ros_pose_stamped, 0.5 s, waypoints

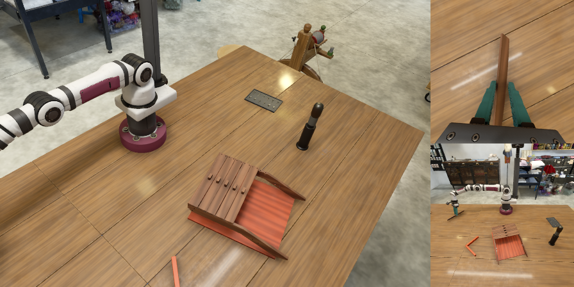R 112 -605 31, 22 -14 -97, -53 -85 0, 27. Camera 682 -484 829, -41 56 -72, 75 65 8
pose: {position: {x: 0.1117, y: -0.6049, z: 0.0309}, orientation: {x: 0.953, y: -0.275, z: 0.125, w: 0.037}}
gripper: {position: 0.0269}

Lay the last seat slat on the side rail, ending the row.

pose: {position: {x: 0.1070, y: -0.6119, z: 0.0365}, orientation: {x: 0.952, y: -0.275, z: 0.126, w: 0.037}}
